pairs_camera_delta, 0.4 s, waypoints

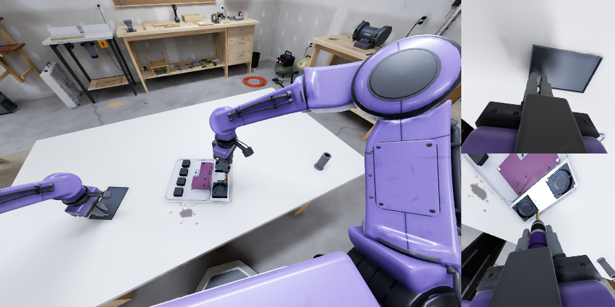R -16 42 599, 0 65 76, 45 -68 58, 32. L -523 233 620, -7 65 75, 7 -75 66, 9. Base. Camera 660, 0 -66 -75

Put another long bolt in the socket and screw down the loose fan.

R: position x=+0 y=+6 z=+7 grip=-32 | L: position x=+0 y=+0 z=+0 grip=+1
